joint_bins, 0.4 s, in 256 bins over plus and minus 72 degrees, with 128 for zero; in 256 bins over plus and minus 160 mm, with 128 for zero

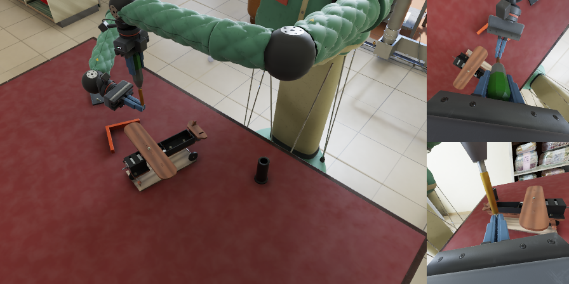R joints 44 60 -61 98 -30 66 -97, 680 -251 154, -20 97 -16, 98 20 1, 3. L joints 99 6 -95 94 -82 85 10, 675 -241 328, 1 1 -100, -98 -21 -1, 33. Torso joints 707. Camera 1254 583 1057, -51 -44 -74, -65 76 0

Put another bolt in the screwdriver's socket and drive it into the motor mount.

128 128 128 128 128 128 128 0 128 128 128 128 128 128 128 47 128
